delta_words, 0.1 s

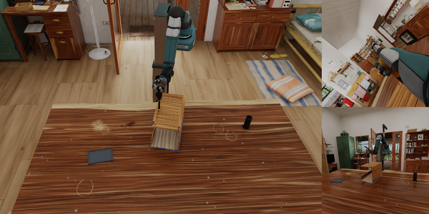R 24 894 1066, 38 -8 -92, -93 -4 -37, 0, tips 69 93 79, 21 37 74, 5 32 66. Base. Camera 1282, 1 69 73, 100 -1 0

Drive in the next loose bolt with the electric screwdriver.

R down 4 tipaway 0t495503501i501501493m500504492 B500500500
